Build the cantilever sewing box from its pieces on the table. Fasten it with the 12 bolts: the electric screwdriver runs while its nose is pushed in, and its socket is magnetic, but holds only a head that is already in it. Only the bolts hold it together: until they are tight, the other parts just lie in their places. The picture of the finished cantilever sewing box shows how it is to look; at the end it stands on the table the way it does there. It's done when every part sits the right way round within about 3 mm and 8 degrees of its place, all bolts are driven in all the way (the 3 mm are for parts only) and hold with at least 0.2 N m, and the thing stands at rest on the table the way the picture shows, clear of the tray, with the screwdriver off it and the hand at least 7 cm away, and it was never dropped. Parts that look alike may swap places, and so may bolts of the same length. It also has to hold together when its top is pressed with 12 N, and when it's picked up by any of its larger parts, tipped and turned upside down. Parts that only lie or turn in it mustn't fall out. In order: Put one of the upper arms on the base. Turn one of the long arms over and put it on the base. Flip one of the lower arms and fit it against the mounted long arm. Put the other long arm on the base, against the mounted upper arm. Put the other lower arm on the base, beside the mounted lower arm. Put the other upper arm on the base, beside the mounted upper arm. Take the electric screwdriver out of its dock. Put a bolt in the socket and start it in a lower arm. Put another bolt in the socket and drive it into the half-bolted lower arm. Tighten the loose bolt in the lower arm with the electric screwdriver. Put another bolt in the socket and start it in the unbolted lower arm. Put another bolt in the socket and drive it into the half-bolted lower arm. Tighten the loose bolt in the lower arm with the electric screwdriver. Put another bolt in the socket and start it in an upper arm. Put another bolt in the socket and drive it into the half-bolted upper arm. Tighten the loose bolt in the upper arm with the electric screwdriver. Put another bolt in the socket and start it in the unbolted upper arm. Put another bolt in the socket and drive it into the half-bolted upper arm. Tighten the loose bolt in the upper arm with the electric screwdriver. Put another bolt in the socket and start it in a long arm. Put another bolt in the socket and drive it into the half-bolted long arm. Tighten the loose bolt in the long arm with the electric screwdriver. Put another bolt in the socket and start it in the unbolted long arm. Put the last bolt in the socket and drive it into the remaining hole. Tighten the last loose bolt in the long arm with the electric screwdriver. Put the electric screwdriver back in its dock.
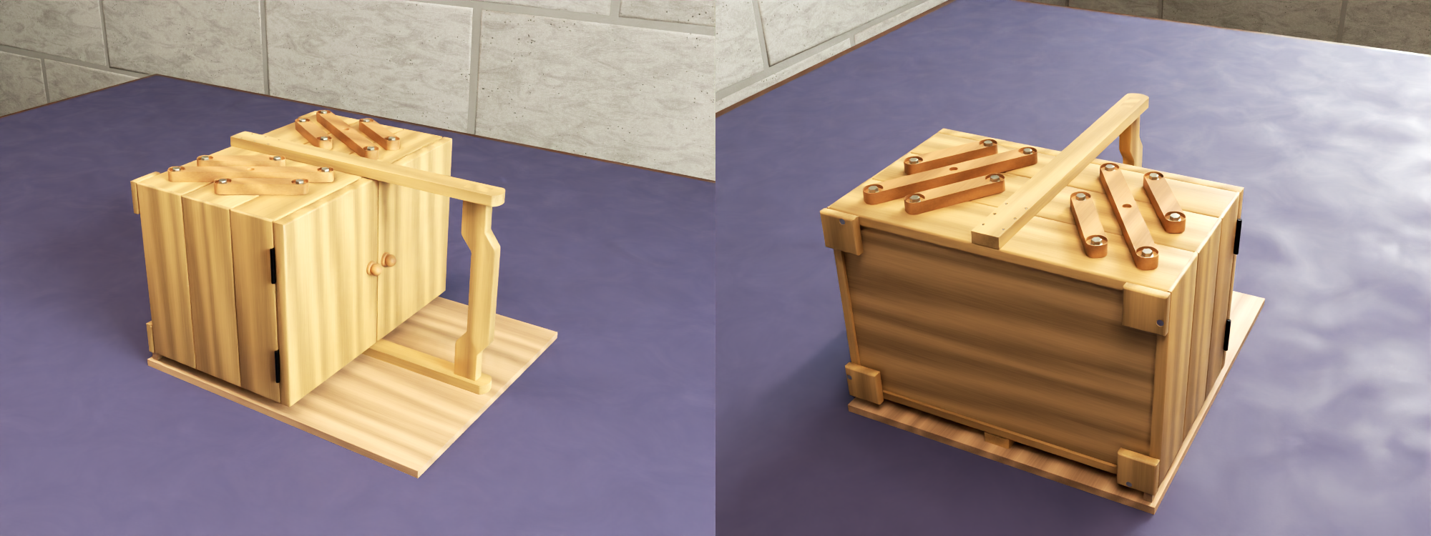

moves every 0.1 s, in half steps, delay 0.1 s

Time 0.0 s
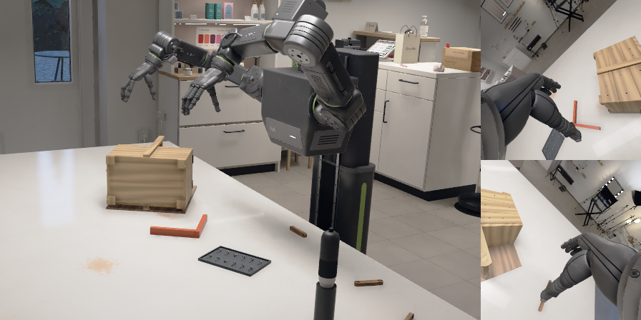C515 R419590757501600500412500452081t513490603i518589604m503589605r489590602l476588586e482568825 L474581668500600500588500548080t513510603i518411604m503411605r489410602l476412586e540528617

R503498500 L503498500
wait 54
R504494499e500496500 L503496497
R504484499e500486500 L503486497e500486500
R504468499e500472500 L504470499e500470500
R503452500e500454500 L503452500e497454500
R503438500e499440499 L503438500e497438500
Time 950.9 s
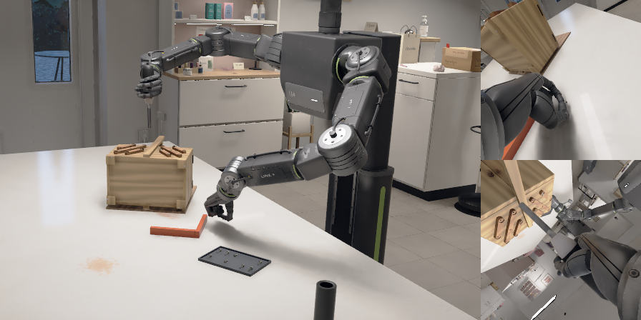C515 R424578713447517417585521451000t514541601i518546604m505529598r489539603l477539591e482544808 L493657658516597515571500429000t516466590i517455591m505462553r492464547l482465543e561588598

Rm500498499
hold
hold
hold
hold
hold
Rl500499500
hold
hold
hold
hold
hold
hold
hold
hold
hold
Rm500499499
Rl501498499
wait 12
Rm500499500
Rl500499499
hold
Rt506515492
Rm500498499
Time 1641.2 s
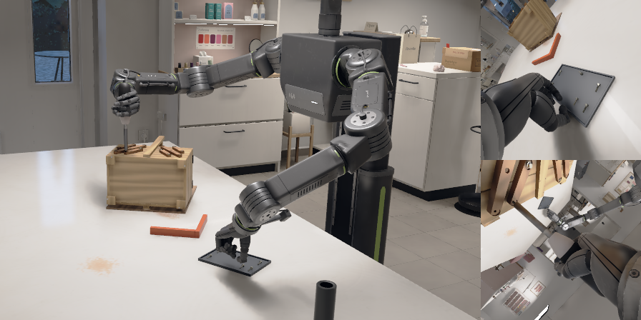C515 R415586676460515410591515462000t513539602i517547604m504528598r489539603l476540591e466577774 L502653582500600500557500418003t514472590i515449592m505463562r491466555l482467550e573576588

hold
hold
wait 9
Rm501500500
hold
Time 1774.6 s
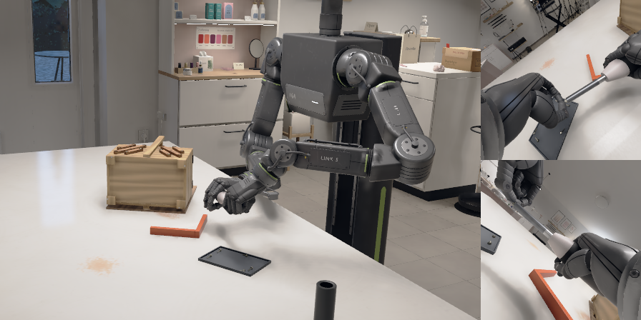C515 R485642639441571461442430459000t513539602i516547604m504528597r489539603l476540591e516623742 L501636612493597521595500532000t516465590i516455591m506463553r492464547l481465543e601591597

R503498494
R504498493e495498489
R506496495
R506496495t498511496
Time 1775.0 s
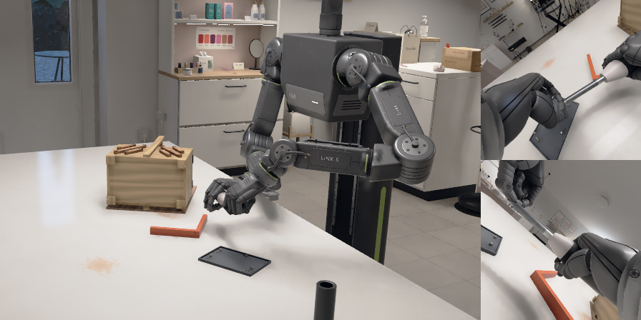C515 R485642638441571461442429459000t513539602i516547604m504528597r489539603l476540591e515623741 L501636611493598521595500533000t514465590i516455592m506463553r492464547l481465543e601591597

R504496496
hold
hold
R501498501
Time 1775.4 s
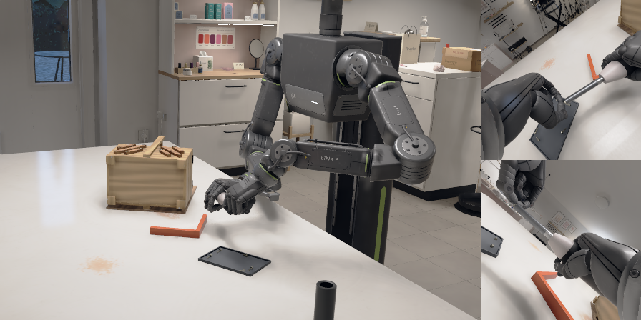C515 R485642638441571461442429459000t513538602i516547604m504528597r489539603l476540591e515623740 L501636611493598521595500533000t514465590i516455592m506463553r492464547l481465543e601591597

Ri501491497
R501496504 Lt505484488
R501496504 Lt503487491i503514490
hold
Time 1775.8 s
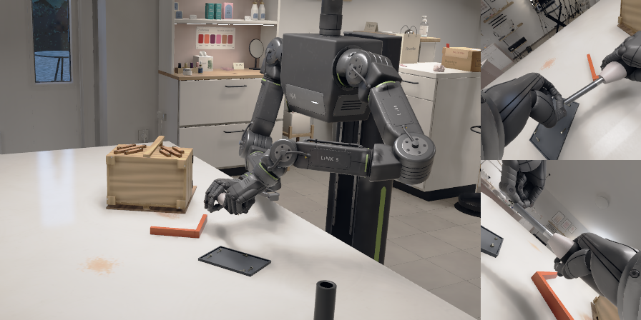C515 R485642638441571461443429458000t513538602i518547604m504528597r489539603l476540591e515623741 L501636612493597521595500532000t514461588i516458590m506463553r492464547l481465543e601591597

Rl501498499
Lt504486491i503514490
hold
Lt505489494i502511493
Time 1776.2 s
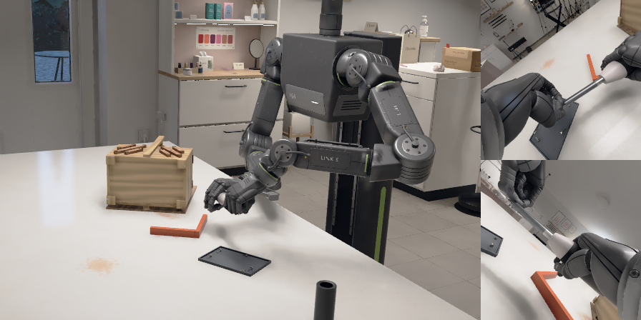C515 R485642638441571461443429458000t513538602i518547604m504528597r489539603l476540591e515623741 L501636612493597521595500532000t511459587i517461589m506463553r492464547l481465543e601591597

Rl501499500 Lt504499501i500502500m500500502r500500501l501501501
R501496501500500500500 L500498503t504501502i500499501m500500504r500501503l501501502
Lt503503502i499498501m499501506r500501504l501501504
Rl501498499 Lt504501501i500499500m499501505r500501505l500501504
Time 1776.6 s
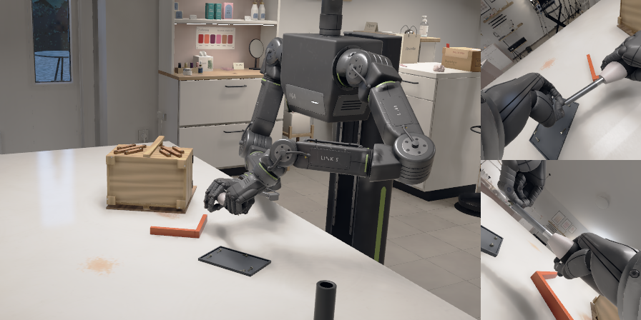C515 R485642638441571461443429458000t513538602i518547604m504528597r489539603l476540591e515623741 L501636612493597521595500532000t511461589i517460590m506463556r492465550l482466545e601591597

R503498503 Lt504499500i500502499m500500504l500501503
Lt505497499i501503498m500500501r500501501
Lr500500499l500500499
Lt504500501i500500499l500500499
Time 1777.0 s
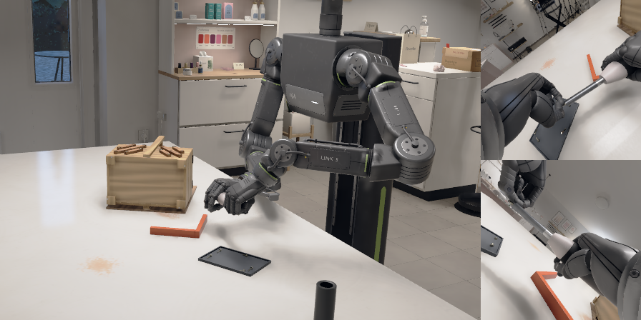C515 R485642638441571461443429458000t513538602i518547604m504528597r489539603l477540591e515623741 L501636611493597521595500532000t511461589i518460590m505464559r492466553l482467548e601591597

R501496501 Li499500500m500500501r500500501l500500501
Rt498512495 Lt503499500i499501499
Lt504497499i500503498r500500501l500500501
Lt504500501i500500499
